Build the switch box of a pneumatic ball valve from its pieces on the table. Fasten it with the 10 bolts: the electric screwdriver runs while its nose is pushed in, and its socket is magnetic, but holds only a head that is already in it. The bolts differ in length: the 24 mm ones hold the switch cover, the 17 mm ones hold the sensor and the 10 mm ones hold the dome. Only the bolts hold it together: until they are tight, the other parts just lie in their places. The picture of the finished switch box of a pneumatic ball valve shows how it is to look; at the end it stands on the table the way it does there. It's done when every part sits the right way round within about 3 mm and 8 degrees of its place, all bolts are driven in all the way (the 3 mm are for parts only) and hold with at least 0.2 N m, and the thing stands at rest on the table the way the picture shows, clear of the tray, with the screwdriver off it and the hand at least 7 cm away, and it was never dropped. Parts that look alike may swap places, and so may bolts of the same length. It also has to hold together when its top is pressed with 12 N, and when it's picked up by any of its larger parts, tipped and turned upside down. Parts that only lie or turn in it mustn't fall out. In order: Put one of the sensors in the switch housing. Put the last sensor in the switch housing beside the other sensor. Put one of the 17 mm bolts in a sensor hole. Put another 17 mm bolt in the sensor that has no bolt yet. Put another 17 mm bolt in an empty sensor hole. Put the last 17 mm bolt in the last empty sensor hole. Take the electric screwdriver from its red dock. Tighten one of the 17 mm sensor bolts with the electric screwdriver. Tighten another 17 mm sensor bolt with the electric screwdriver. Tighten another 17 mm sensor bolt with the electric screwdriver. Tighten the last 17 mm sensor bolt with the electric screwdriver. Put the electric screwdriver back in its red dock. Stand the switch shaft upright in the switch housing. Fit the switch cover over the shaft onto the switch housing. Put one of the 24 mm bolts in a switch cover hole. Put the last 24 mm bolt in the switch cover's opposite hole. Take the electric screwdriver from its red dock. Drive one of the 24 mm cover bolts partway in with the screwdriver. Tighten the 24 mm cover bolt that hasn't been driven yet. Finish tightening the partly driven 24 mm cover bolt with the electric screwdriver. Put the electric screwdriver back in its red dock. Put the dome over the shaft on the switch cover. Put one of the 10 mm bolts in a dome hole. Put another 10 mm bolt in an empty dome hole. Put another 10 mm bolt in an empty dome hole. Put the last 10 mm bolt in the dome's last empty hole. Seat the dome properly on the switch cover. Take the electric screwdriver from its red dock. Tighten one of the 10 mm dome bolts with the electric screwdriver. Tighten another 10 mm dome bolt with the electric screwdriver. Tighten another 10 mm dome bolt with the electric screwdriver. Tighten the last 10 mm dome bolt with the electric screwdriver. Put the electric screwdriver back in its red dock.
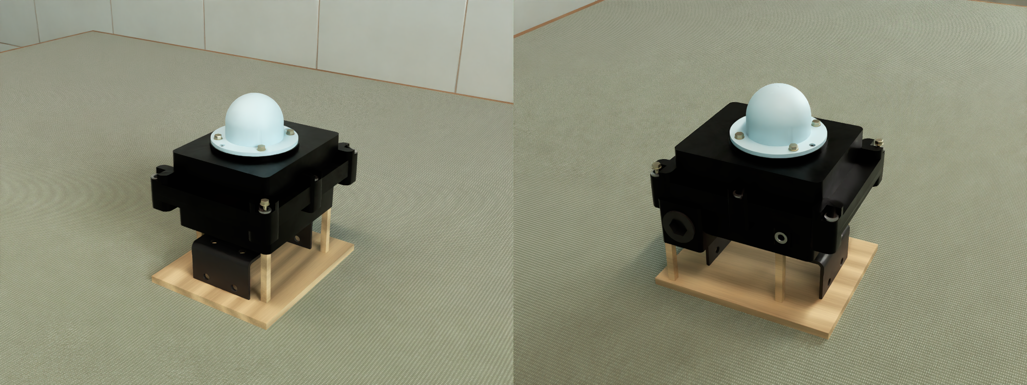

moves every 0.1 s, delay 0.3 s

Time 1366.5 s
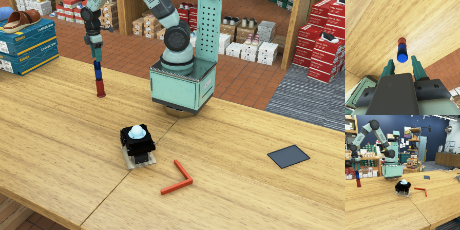C535 R405695648500600500448500585048e456576627

done
